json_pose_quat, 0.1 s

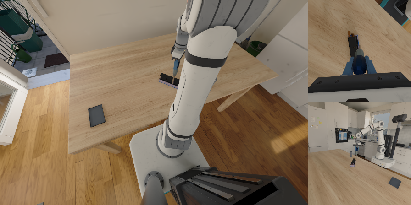R 448 -198 979, 1 -1 -100, -66 75 -1, 29. Base. Camera -13 126 1437, 48 -18 -86, -35 -94 0
{"arm": {"position": [0.448, -0.198, 0.979], "rotation": [0.002, -0.353, 0.935, -0.004], "gripper": 0.029}, "base": [0.000, 0.000, 0.000]}

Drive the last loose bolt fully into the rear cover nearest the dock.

{"arm": {"position": [0.451, -0.200, 0.978], "gripper": 0.001}}
